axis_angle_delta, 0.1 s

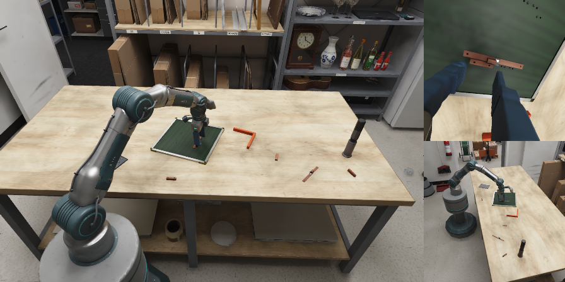R 628 -371 57, 22 -7 -97, 92 -30 23, 49. Base. Camera -475 -443 926, 77 1 -63, 3 -100 1

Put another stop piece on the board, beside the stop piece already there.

position: -0.1 0.0 0.8; rotation: 0.12 0.14 -0.98 0.5
base: 0.0 0.0 0.0
